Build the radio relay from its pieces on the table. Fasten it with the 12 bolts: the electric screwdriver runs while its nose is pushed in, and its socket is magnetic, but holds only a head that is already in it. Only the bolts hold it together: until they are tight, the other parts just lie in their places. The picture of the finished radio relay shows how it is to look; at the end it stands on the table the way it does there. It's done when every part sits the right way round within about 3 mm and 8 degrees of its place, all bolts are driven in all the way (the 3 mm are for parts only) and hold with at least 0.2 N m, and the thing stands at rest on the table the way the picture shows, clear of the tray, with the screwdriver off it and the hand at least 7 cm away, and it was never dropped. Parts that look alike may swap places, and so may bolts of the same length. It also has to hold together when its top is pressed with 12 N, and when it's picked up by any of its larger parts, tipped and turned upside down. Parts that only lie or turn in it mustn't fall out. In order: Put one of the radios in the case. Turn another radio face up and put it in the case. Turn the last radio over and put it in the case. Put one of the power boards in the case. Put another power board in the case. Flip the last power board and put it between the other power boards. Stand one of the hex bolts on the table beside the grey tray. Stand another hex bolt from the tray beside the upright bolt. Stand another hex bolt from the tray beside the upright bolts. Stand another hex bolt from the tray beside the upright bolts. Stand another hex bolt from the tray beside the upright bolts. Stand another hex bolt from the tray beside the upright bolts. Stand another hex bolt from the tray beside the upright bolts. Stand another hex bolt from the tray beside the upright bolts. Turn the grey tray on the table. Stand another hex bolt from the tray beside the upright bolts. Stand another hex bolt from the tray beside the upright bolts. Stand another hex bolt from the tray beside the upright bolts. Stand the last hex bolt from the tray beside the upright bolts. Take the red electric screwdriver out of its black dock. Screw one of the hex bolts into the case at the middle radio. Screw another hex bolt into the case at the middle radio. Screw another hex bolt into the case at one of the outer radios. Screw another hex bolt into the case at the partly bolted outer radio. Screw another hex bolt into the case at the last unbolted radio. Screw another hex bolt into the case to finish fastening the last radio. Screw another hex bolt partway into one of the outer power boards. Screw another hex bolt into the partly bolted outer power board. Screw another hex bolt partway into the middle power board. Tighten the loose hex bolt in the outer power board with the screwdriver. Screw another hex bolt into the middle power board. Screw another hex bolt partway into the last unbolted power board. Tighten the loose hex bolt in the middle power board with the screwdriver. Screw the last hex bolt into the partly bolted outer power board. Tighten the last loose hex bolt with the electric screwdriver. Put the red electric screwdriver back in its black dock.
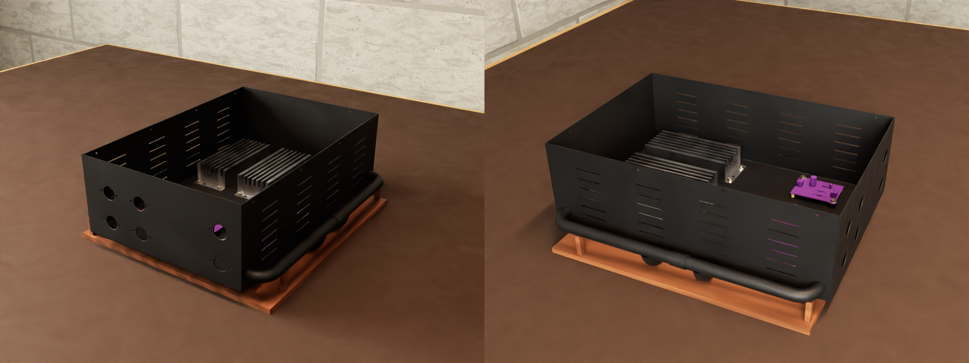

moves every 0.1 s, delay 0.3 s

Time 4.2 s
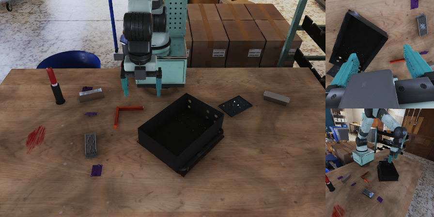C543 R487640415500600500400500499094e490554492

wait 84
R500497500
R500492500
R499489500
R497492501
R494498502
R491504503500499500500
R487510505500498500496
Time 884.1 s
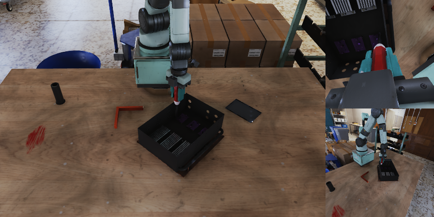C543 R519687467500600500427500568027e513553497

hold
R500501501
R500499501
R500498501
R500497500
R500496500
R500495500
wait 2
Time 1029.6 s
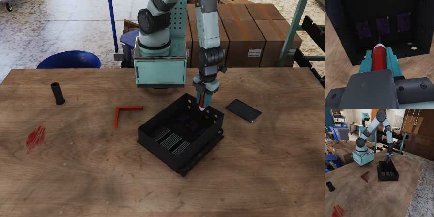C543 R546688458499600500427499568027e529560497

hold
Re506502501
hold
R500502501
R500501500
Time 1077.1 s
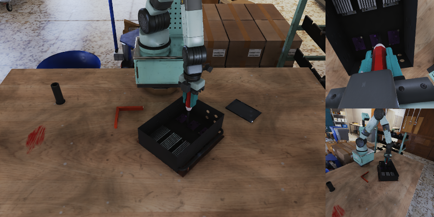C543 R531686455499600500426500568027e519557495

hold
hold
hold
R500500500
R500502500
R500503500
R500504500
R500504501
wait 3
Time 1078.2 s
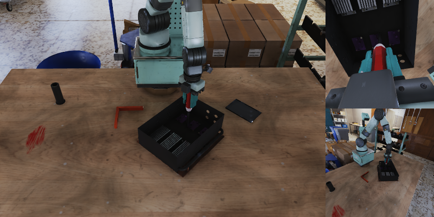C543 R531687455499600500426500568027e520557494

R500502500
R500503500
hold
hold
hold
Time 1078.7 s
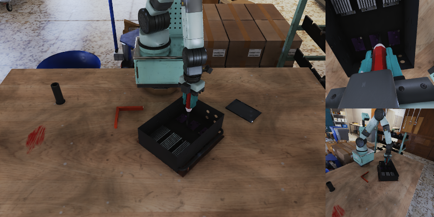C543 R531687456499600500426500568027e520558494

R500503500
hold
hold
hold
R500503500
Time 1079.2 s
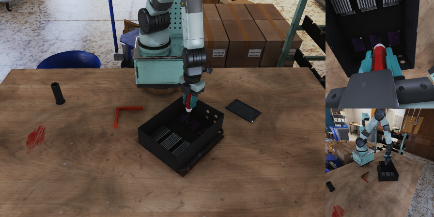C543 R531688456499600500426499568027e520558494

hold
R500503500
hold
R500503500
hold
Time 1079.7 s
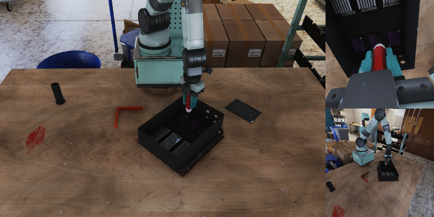C543 R531688455499600500426499568027e520558493

R500503500
hold
R500503500
hold
R500503500
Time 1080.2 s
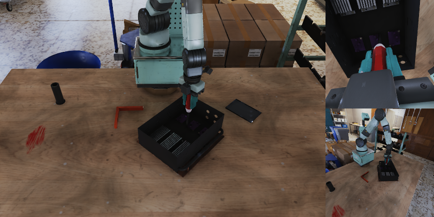C543 R531688455499600500426499568027e520558493

hold
R500504500
hold
R500503500
hold
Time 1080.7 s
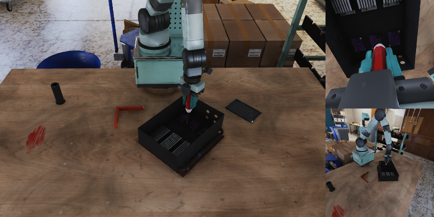C543 R531688455499600500426499567027e520558493

hold
hold
Re506502501
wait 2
R500501500
hold
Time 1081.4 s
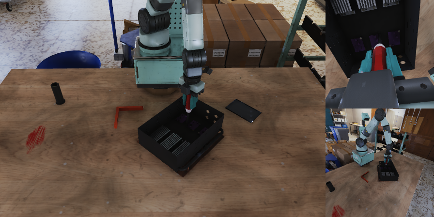C543 R531689455499600500426499568027e521558493

R500501500
R500501500
hold
R500501500
hold
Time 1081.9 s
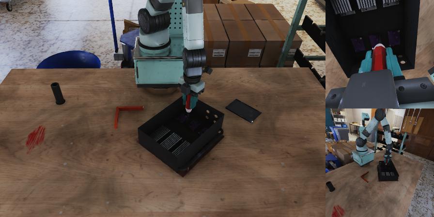C543 R531688455499600500426499568027e521558494

R500501500
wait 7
R500503500
hold
hold
hold
R500503500
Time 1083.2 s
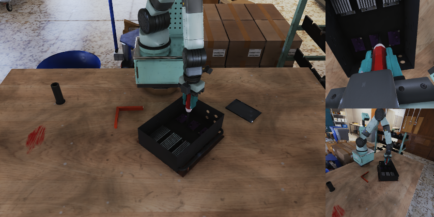C543 R531688455499600500426499568027e521558494

hold
hold
R500503500
hold
hold
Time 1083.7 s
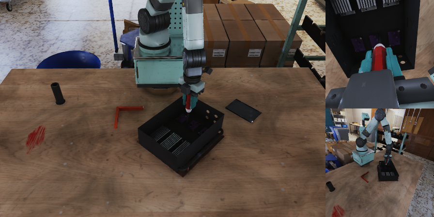C543 R531688455499600500426499568027e521558494

R500503500
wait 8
R500502500
R501499500
R501497500
R500496500
R500495500
R500493500
R501494500
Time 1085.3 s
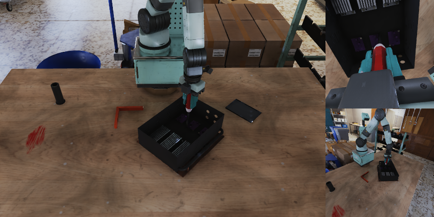C543 R531688456499600500426499568027e522558494

R500496500
hold
hold
hold
hold
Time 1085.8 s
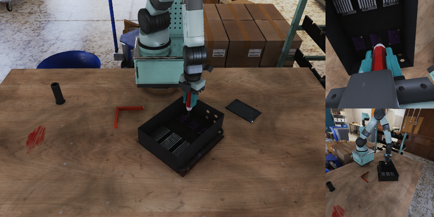C543 R531686456499600500426500568027e521557496

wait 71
R500499500
R500490500
R501479500
R501466500
R501459501
R502458502
R504464503500498500500
R509469504500496500500
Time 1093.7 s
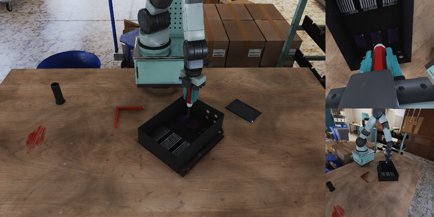C543 R532678456500600500426500568027e519553501

R516472507500494500500
R524479510500493500500
R529486512500491500500
R534493515500489500500
R539496518500487500500
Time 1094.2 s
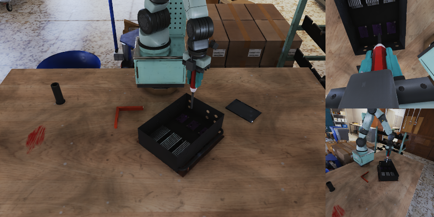C543 R535660458500600500423500564027e513546513

R545499521500485500500
R550500522501483500500
R550499527500482499500
R548498531500483499500
R547498534500483500500e518504510
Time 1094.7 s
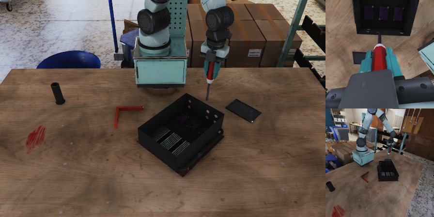C543 R554656466499600499412500547027e517546517

R544499536500483500500
R541499539500484500500
R538498542500484499500
R538499542501484500500
R538502543501484500500
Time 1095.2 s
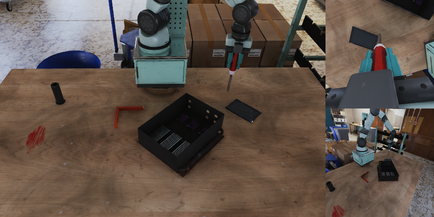C543 R578656481499600499402499518027e526548520

R534506545500485500500e518508505
R529510547500485499500
R525515550500485499500e518510502
R523519552500485500500
R519522550500486500500
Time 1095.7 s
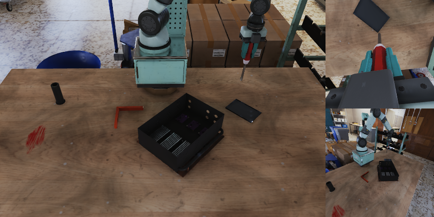C543 R597657503499600500401499490027e534551525

R515526549501487500500
R513528549501487500500
R514527549500487500500
R513524546500488499500
R511523544500489499500
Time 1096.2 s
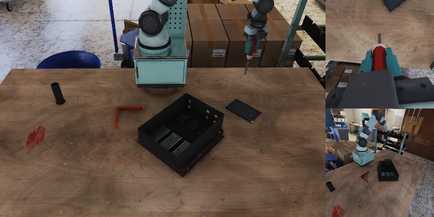C543 R608667529500600500406500465027e545557529

R511521537500491500500
R508520531500492500500
R505519522500494500500
R503518515500496500500
R502517508
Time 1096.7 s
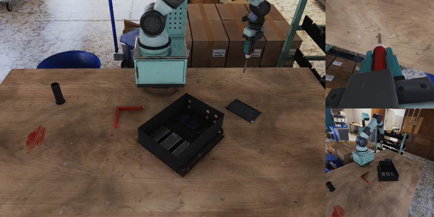C543 R615680551500600499415500447027e557566538

R502517503
R501511501
hold
hold
hold
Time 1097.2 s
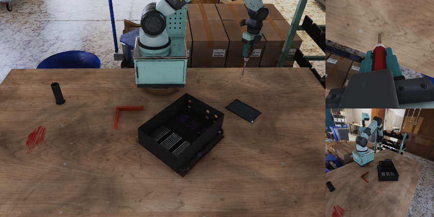C543 R617690559500600499419499441027e563572542

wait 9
R499500499
R496500497
R494500496
R494499496
R495499497
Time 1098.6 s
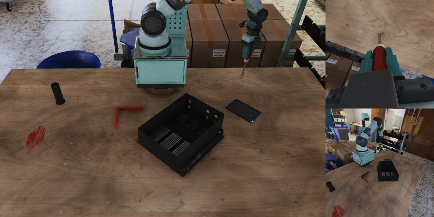C543 R617691559500600499419499441027e563573542

R497499498
hold
hold
hold
hold
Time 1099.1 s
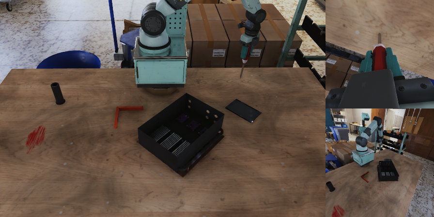C543 R614691557500600499419500441027e562572541

hold
hold
hold
R501500500500500501500
R503500499501500502500
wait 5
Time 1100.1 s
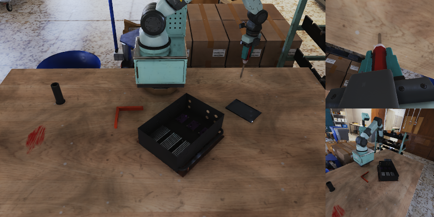C543 R615692557498600500419499441027e563573540

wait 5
R500500500
hold
R500501500
hold
hold
R500500500
hold
hold
R500500500
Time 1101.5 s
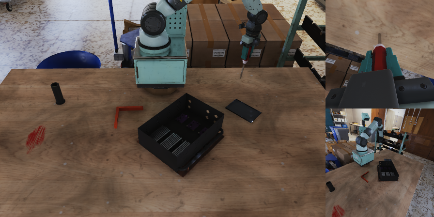C543 R615692557498600500419499442027e563573540

hold
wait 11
Re499499511
R500500500500501500500
R500500499500506500500
R500500499500511500500
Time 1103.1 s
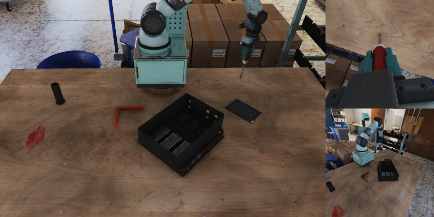C543 R615692557498600500419499442027e563573540

R500500500499514500500
R500500500500515500500
R500500500500515500500
R500500499500513500500
R500500500500509500500
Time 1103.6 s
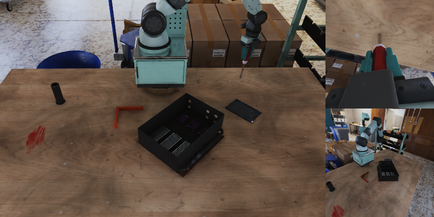C543 R615692557498600500411498455027e563573544

hold
hold
hold
hold
hold
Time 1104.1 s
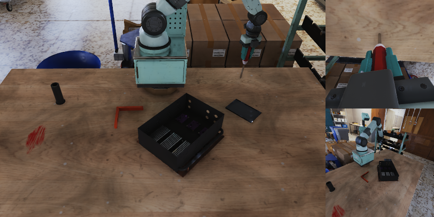C543 R615693556498600501405499470027e563573545

hold
R500501500
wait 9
Re500500506
hold
hold
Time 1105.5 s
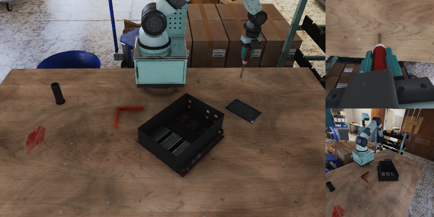C543 R615693556498600501405499470027e563573545

hold
hold
hold
hold
hold
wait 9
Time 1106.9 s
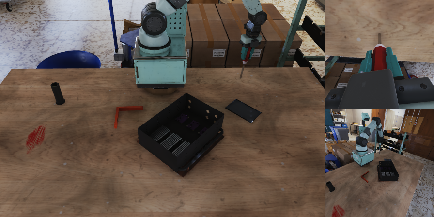C543 R615693556498600501405499470027e563573547

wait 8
R500497499
R499489498
R499483494500501500500
R499480488500503500500
R499479480500505500500
R498476474500506500500
R496473469499508499500
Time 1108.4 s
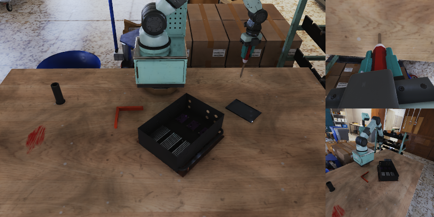C543 R614689555498600501405498470027e561570546

R497470461499509500500
R496468455500510500500e481484475
R496466452500511500500e480486468
R496467454500511500500
R496466451500511500500e481489476
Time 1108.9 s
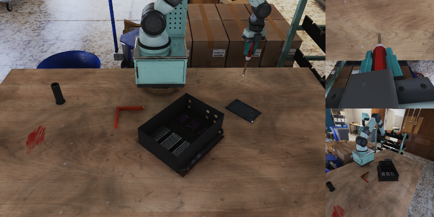C543 R613677542499600501402499481027e554563540

R493470451500512500500
R488476450499512500500
R482483449499513500500
R478490446500513500500
R476496447500513500500
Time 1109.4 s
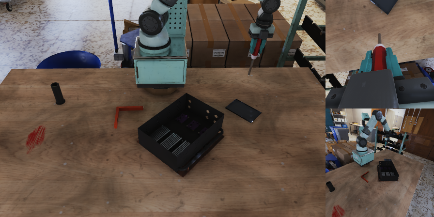C543 R610660517499600501400499501027e544557527

R475499449499513500500
R473500450499513500500
R470500451500514500500
R466499451500514500500
R465498455499514500500
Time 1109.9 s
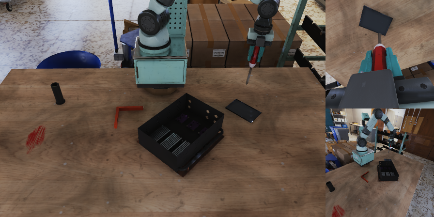C543 R599656490499600501403499524027e537554519

R463498458499514500500
R461499461499514500500
R461500462500513500500
R463500466500511500500
R469504473500509500500
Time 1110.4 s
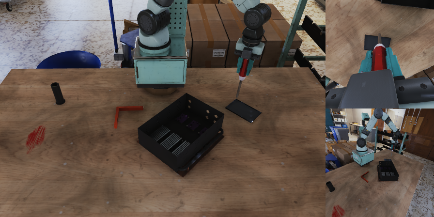C543 R582656467500600500412500547027e530553512

R473509478499509500500
R479516482499507501500
R482522484500505500500
R488528488500504500500
R493533493
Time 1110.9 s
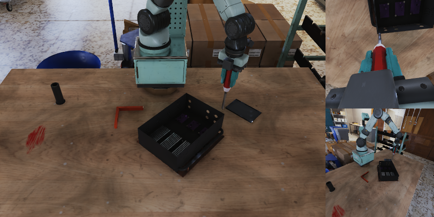C543 R565658451500600500423500563027e525553506

R499535498
R499536499
R499531499
R499524500
R499516500
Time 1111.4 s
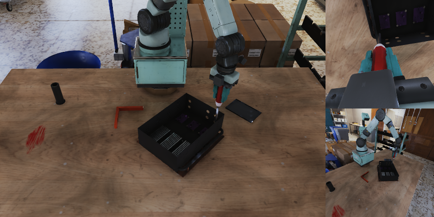C543 R559673446500600500427500568027e528559498

hold
hold
R501499501
hold
hold
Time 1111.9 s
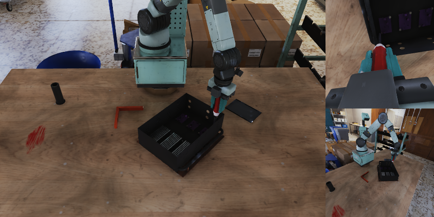C543 R559684445500600500427500568027e532564493

hold
hold
hold
hold
hold
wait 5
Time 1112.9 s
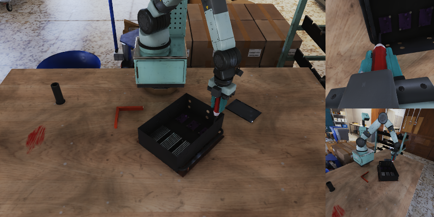C543 R559684446500600500427500568027e532564493

hold
hold
hold
hold
hold
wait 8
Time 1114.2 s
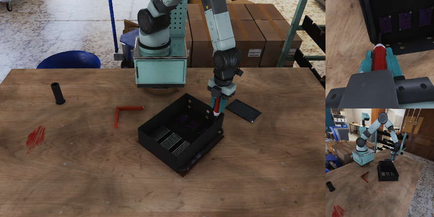C543 R559684446500600500427500568027e532564493

hold
hold
hold
hold
hold
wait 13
